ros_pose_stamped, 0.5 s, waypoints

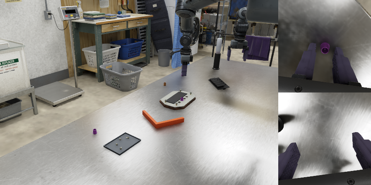R 382 -360 86, 0 0 -100, -70 -72 0, 94. L 518 -8 21, 0 0 -100, 72 -70 0, 32. Base. Camera -501 1130 513, 73 -56 -39, -61 -80 0
right_pose: {position: {x: 0.3820, y: -0.3602, z: 0.0859}, orientation: {x: 0.926, y: -0.377, z: 0.002, w: 0.002}}
right_gripper: {position: 0.0940}
left_pose: {position: {x: 0.5179, y: -0.0080, z: 0.0206}, orientation: {x: 0.921, y: 0.389, z: 0.000, w: 0.001}}
left_gripper: {position: 0.0317}
base: {forward: 0.0000, left: 0.0000, turn_left: 0.000}

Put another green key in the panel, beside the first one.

right_pose: {position: {x: 0.3819, y: -0.3599, z: 0.0859}, orientation: {x: 0.926, y: -0.377, z: 0.002, w: 0.002}}
left_pose: {position: {x: 0.5184, y: -0.0077, z: 0.0207}, orientation: {x: 0.921, y: 0.389, z: 0.000, w: 0.000}}
left_gripper: {position: 0.0000}
